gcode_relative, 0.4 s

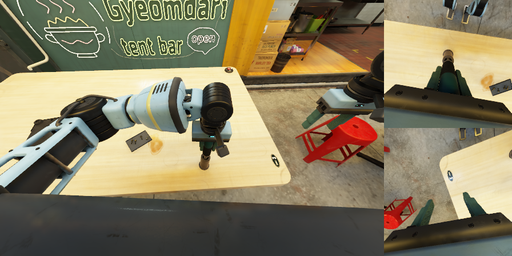R 447 -399 252, 0 0 -100, 0 100 0, 71. L 398 -44 168, 0 0 -100, 0 100 0, 32. Base. Camera 174 3 575, 60 2 -80, 4 -100 0

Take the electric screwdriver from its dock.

T2 G91 G1 X-0.6 Y8.6 Z73.2 A0.0 B0.0 C0.0 S0.0
